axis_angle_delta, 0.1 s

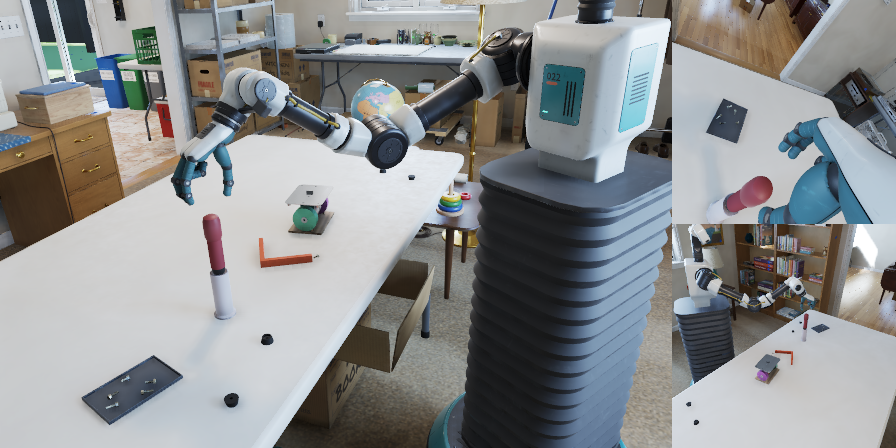R 674 -363 285, 7 4 -100, 100 0 7, 64, tips 15 7 125, 23 87 125, 6 86 125, -10 40 66, -22 40 59. Base. Camera 1040 605 682, -51 -74 -43, -81 58 -4

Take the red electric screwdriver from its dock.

position: 0.0 0.0 -0.2; rotation: 0.91 -0.32 0.25 0.2; thumb: 0.0 0.1 0.0; index: 0.0 0.0 0.0; middle: 0.0 0.0 0.0; ring: 0.0 0.0 -0.1; little: 0.0 0.0 0.0
base: 0.0 0.0 0.0
